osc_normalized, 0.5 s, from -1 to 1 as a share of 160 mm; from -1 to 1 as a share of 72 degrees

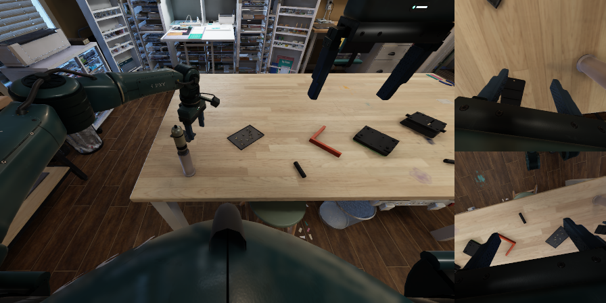R 362 -205 1135, 0 0 -100, 0 100 0, 110. L 595 123 850, 0 0 -100, -93 38 0, 74. Base. Head 0 48. Camera 108 1 1265, 67 0 -74, 0 -100 0

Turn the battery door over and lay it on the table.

[0.000, 0.000, 0.000, 0.000, 0.000, 0.000, -1.00, 0.000, 0.000, 0.000, 0.000, 0.000, 0.000, -0.35, 0.009, 0.073, 0.000, 0.000, 0.000]
